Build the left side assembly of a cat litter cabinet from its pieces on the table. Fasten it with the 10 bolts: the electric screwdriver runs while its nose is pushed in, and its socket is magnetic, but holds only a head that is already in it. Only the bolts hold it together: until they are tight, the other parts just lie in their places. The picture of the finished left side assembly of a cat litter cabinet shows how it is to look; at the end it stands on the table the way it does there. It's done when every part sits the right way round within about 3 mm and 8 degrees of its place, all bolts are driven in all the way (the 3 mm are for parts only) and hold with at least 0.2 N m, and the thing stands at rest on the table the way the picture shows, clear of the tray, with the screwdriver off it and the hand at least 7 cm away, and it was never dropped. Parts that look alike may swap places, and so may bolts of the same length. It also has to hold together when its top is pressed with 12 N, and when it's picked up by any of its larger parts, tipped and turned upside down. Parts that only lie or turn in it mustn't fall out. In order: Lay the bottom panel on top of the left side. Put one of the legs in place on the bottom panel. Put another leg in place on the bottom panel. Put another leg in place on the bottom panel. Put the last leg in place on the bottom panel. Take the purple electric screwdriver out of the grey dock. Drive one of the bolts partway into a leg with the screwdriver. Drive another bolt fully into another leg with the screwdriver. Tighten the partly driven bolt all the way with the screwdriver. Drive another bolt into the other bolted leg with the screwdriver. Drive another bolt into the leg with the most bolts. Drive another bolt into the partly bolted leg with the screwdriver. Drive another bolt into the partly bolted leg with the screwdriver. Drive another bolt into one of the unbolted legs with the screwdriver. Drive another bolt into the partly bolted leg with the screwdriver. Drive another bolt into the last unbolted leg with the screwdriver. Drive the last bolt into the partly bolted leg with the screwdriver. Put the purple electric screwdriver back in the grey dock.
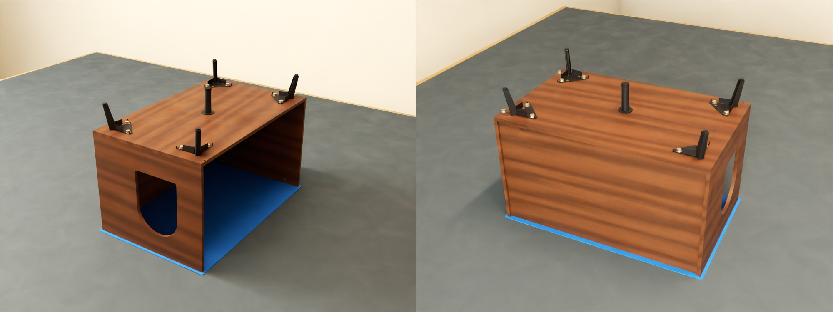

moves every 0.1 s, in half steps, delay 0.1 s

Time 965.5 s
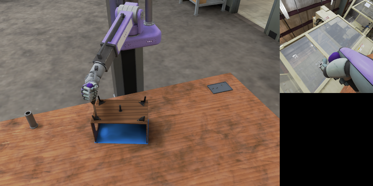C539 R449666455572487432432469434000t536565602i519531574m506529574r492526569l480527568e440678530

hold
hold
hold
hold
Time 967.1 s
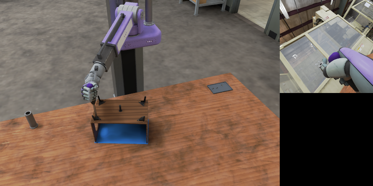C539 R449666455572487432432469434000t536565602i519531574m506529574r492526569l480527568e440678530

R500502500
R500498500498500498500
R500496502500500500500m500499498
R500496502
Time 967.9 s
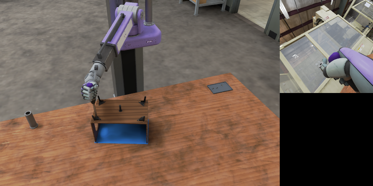C539 R449665455572486432431469434000t536565602i519531574m506529574r492526569l480527568e440678530

R500506502l503501486
R500508500
R500508498500500498500
hold
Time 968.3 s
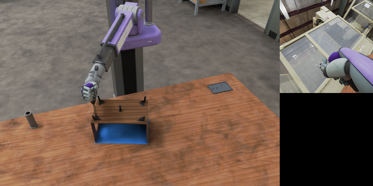C539 R449666455572487432432468434000t536565602i519531574m506529574r492526569l480527569e440678530

Rl502500486
hold
hold
hold
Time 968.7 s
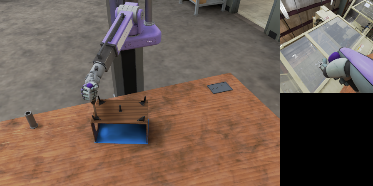C539 R449666455572487432431469434000t536565602i519531574m506529574r492526569l480527569e440678530

R500502500
R500500500
R500498500500500500500r499503484
R500496500
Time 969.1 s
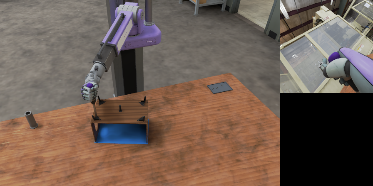C539 R449666455572487432432469434000t536565602i519531573m506529574r492526569l480527569e440678530

hold
R498498502
hold
hold
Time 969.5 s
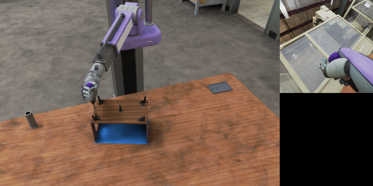C539 R449665455572487432432469434000t536565602i519531574m506529574r491526569l480527569e440677530

hold
Rt497504498
Rl503500485
hold
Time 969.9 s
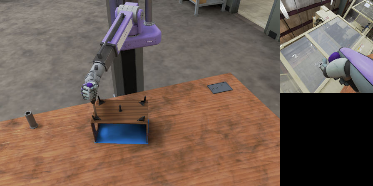C539 R449665455572487431431469434000t536565602i519531574m506529574r491526569l480527569e440677530

hold
hold
hold
R502500504496500500500
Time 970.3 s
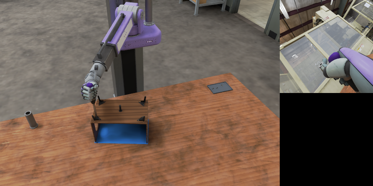C539 R449665455572487431431469434000t536565602i519531574m506529574r491526569l480527569e440677530

R505500510494500502500
R509498522488500505500
R514498535478500507500t498504498m500501498
R517500545472500510500
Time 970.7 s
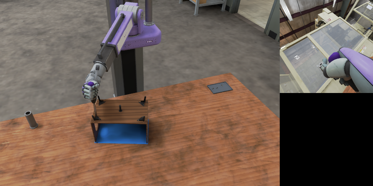C539 R451665459572484433433461437000t536565602i519531574m505529574r491526569l480527568e441680532

R517504549470500508500
R517506553468498508500
R517508553468498510500
R517510551468500510500m500500499r500503484
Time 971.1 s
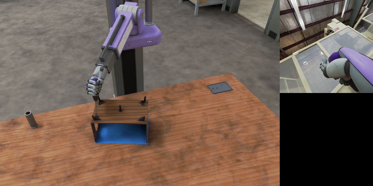C539 R455666470574475437436444447000t536565602i519531574m505529574r491526569l480527569e442688536

R515512545470500508500
R510512539476498505500
R508510530482498505500
R505504520488498503500m500499499
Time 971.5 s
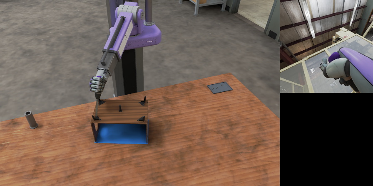C539 R457668478575468442439432458000t536565602i519531574m505529574r492526569l480527569e443694538

R503496510
R500488502498498500500
R502484500
R502486500t499503497
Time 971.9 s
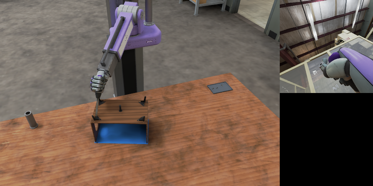C539 R457666479576467444440431460000t536565602i519531574m505529574r492526569l480527568e443694538

R500490502
Rm500500498
R500498502
hold
Rt498503499
hold
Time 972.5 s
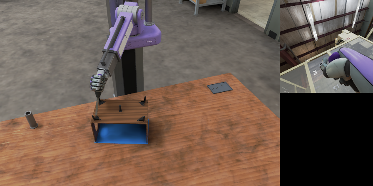C539 R457666479576467444440431460000t536565602i519531574m506529574r492526569l480527569e443694538

Rt498503500l502500486
hold
hold
hold
hold
Rl503501486
hold
hold
Rm501501499
hold
Rt498504497
hold
hold
Rm500500498
hold
Rm499500498
hold
hold
hold
Rt498503499m500499498
hold
hold
Rl502500485
Rm500500499
hold
Rr500503485
hold
hold
hold
Rm501500499l503500485
hold
hold
hold
hold
hold
hold
Rm500500498
hold
hold
Rt498504498m499500499
hold
hold
hold
hold
hold
hold
Rl503501485
hold
Rm501500498
hold
hold
hold
hold
hold
Rl503500485
hold
hold
hold
hold
Rm499500499
hold
Rl502500485
hold
hold
hold
Rt497504497
Rm501500499
hold
hold
Rl503501485
Rt498503499
Rr499503484
hold
hold
hold
hold
hold
hold
Rm499500498
Rt498503499l503500485
Rr500503485
hold
hold
hold
hold
Rm501500498
hold
Rt499503498
hold
hold
hold
Rt498503498m500500499
hold
hold
Rl502500486
hold
hold
Rr500503484
hold
Rl503500485
hold
hold
hold
hold
hold
Rm499500498
hold
hold
hold
hold
hold
Rm501500499l503501485
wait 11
Rt498504499
Rl502500485
hold
hold
Rm499500498
Rt497504497
hold
Rl503500485
Rr500503485
hold
Rm501500499
hold
hold
hold
hold
hold
hold
hold
hold
Rt498503499
Rl503501485
Ri501498493
hold
hold
hold
hold
hold
R500494502m499500498
R502484504t499503498l503500485
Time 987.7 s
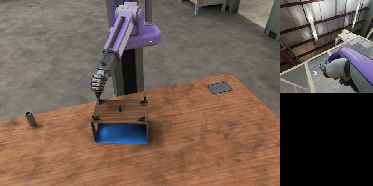C539 R457665479576467444440431460000t536565602i519531574m506529574r492526569l480527568e443693538

R506476504
R520474503502496502500
R534480504502490506500i501499493
R552486507502486508500
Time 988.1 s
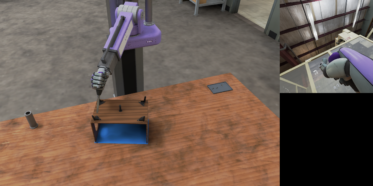C539 R461661480578468446442431457000t536565602i519531574m505529574r492526569l480527568e445689538

R569492510505482510500m501500499
R585496511507476510500
R595500515507472512500
R597502517507472514500t498504498
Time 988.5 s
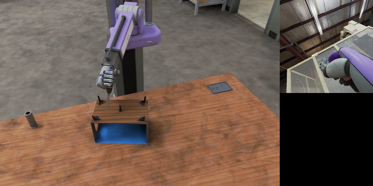C539 R478661482587475458454430446000t536565602i519531574m506529574r492526569l480527568e453687538

R597504521507470516500l502500486
R597506523509470516500
R596508525509470516500
R592508529509470518500
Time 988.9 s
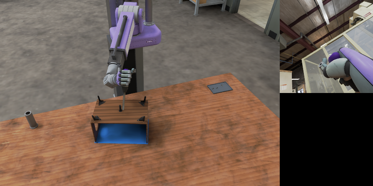C539 R499663487596485476472430434000t536565602i519531574m506529574r492526569l480527568e462684538

R594510533509470518500
R592512533509472518500
R592516535509472518500l503500485
R594518537509470518500
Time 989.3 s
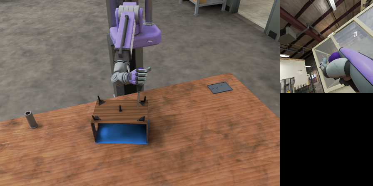C539 R519667494600497495494433426000t536565602i519531574m506529574r492526569l480527568e472681539

R594518537509470518500
R594518537509470518500t498504497i501500492
R592518535509472520500
R588520537507472520500
